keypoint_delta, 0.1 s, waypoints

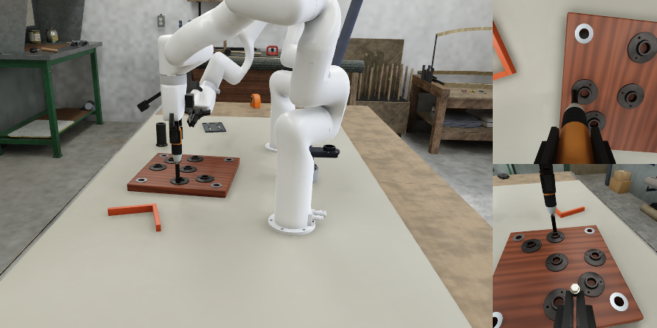R -186 411 1583, -24 50 -83, -96 0 28, 3. L -201 377 1288, 1 100 1, 3 -1 100, 31. Camera 565, 1 34 94, 100 -2 0

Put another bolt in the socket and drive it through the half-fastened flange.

R500500500495500502503500500 L502507499500500488500500511
